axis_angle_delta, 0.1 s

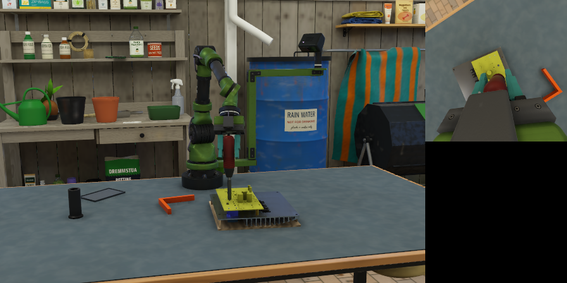R 429 13 210, 41 -12 -91, -31 -95 -1, 40. Camera 1863 -316 510, -97 19 -17, 19 98 -1

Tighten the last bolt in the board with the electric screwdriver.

position: 0.0 0.0 -0.5; rotation: -0.81 -0.58 -0.09 0.2; gripper: 0.0
